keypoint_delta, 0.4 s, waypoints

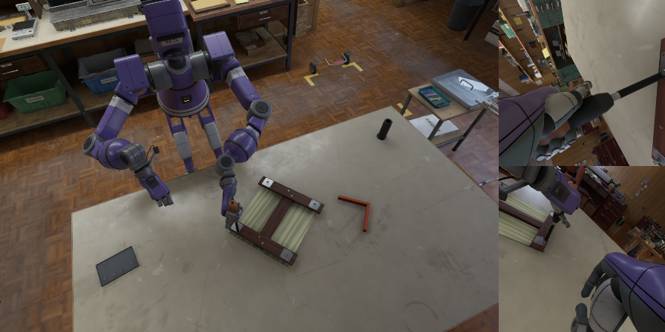R -369 947 577, -1 100 -1, 65 0 -76, 4, tips 17 33 106, 18 61 108, 7 43 74, -10 40 66. L -62 941 477, 75 34 -57, 63 -9 77, 0, tips 66 -96 79, 21 -30 73, 5 -26 65, -11 -25 60. Base. Camera 1119, -4 79 61, 100 5 0

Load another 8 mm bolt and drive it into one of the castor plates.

R500500501503500495497500502t500499500i500500500m500499500r500500499 L501497500499500500499500499t499499501i500500496m500497495r500497495 B500500500
